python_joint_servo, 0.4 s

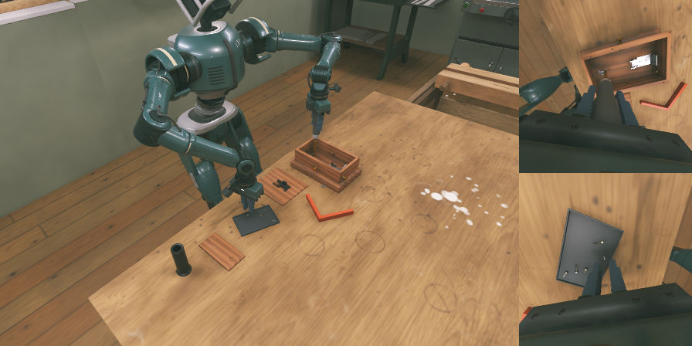R joints 90 42 -125 101 -98 55 139, 426 -221 39, 0 0 -100, -98 -21 0, 15. L joints 82 45 -86 110 -95 91 -54, 425 170 198, 0 0 -100, 87 -49 0, 35. Torso joints 420. Base. Camera 1064 -765 905, -55 53 -65, 72 70 -5
right.servo_j([1.563, 0.742, -2.188, 1.761, -1.712, 0.961, 2.428])
right.gripper.move(0.015)
left.servo_j([1.435, 0.785, -1.498, 1.927, -1.666, 1.586, -0.942])
left.gripper.move(0.035)
torso.move(0.420)
base.move(0.000, 0.000, 0.000)

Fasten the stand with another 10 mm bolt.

left.servo_j([1.430, 0.784, -1.501, 1.925, -1.672, 1.583, -0.943])
left.gripper.move(0.000)
